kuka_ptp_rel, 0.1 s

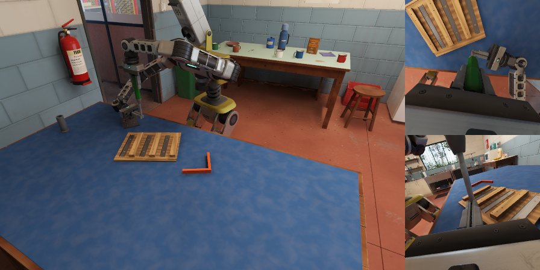R joints 44 51 -68 80 -22 72 -109, 408 -130 95, -17 98 -5, 99 17 -1, 2. L joints 118 -10 -100 66 -59 89 83, 408 -118 283, 1 0 -100, 17 -98 0, 28. Torso joints 358. Base. Camera 977 959 734, -59 -60 -55, -71 70 -1

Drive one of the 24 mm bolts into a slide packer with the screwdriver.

R: GRIP(0.0)
L: PTP_REL {A1 0.14, A2 0.04, A3 0.10, A4 0.15, A5 0.08, A6 0.06, A7 0.14}
L: GRIP(0.0)
